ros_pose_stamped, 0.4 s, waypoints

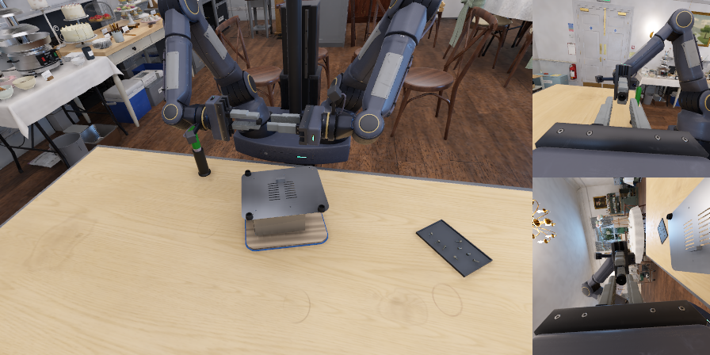R 410 -21 299, 0 100 0, 0 0 -100, 18. L 413 30 300, 0 -100 0, -100 0 0, 30. Camera 1000 199 657, -71 -25 -66, -26 96 -8
right_pose: {position: {x: 0.4099, y: -0.0214, z: 0.2990}, orientation: {x: -0.708, y: 0.000, z: 0.002, w: 0.706}}
right_gripper: {position: 0.0182}
left_pose: {position: {x: 0.4126, y: 0.0296, z: 0.2996}, orientation: {x: 0.502, y: -0.499, z: 0.500, w: 0.499}}
left_gripper: {position: 0.0299}

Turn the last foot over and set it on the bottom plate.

right_gripper: {position: 0.0123}
left_pose: {position: {x: 0.4112, y: 0.0050, z: 0.2987}, orientation: {x: 0.502, y: -0.499, z: 0.499, w: 0.499}}
